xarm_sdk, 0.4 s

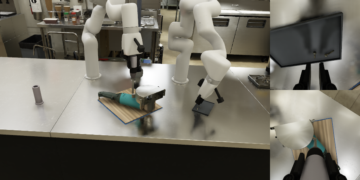R 488 -2 290, 16 11 -98, 50 -87 -1, 38. L 421 390 54, -21 -22 -95, 73 -68 0, 15. Camera 1468 48 674, -88 -3 -48, -5 100 3
right.set_servo_cartesian([487.9, -1.9, 289.6, -179.3, -11.1, 29.9])
right.set_gripper_position(358)
left.set_servo_cartesian([421.2, 390.4, 53.6, -180.0, 17.9, 47.2])
left.set_gripper_position(143)

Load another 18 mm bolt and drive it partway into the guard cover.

right.set_servo_cartesian([487.1, -2.4, 285.7, -179.4, -10.8, 29.9])
right.set_gripper_position(0)
left.set_servo_cartesian([420.9, 390.4, 53.9, -180.0, 17.9, 47.2])
